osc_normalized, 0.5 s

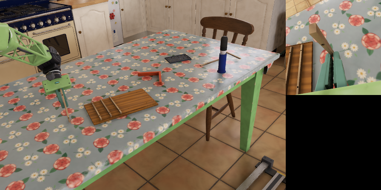R 978 67 71, -48 -51 -71, -73 68 -1, 4. Base. Camera 230 -563 633, 81 30 -50, 31 -95 -7

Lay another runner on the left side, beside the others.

[0.047, -0.048, 0.183, 0.065, -0.072, 0.002, 0.99, 0.000, 0.000, 0.000]
